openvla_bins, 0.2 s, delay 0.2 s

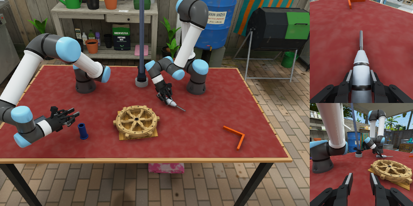R -453 56 1194, 61 -42 67, 79 42 -44, 40. L 96 -18 1516, 46 88 14, -69 45 -57, 37. Camera 1001, 4 -76 -65

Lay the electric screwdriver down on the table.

128 128 128 128 128 128 120 128 128 128 128 128 128 155
